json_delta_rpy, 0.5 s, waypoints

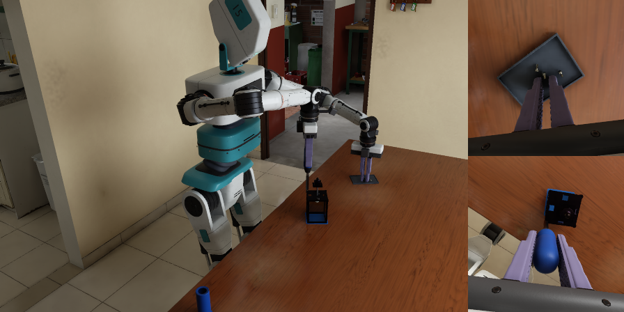R 411 -15 992, -1 0 -100, 48 -88 0, 32. L 517 355 777, 0 0 -100, 99 10 0, 11. Base. Camera 1050 -1384 1700, -53 74 -41, 82 56 -5

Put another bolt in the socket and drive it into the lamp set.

{"right": {"position": {"x": -0.1, "y": 0.0, "z": 0.8}, "grip": 0.17}, "left": {"position": {"x": -0.9, "y": 1.2, "z": -3.6}, "rotation": {"roll": -0.5, "pitch": 0.0, "yaw": 0.8}, "grip": 0.05}}
